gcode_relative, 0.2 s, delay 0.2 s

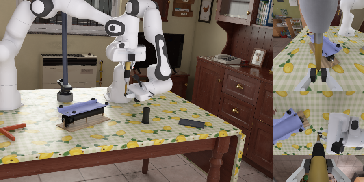R 415 229 313, 0 1 -100, 0 100 1, 31. L 416 241 151, 0 -98 -21, -100 0 0, 11. Camera 2086 -572 699, -85 44 -27, 44 89 9

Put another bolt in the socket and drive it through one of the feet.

T1 G91 G1 X-0.1 Y-0.2 Z-0.6 A0.0 B0.0 C0.0 S0.1
T2 G91 G1 X0.0 Y0.0 Z0.0 A0.0 B0.0 C0.0 S6.9
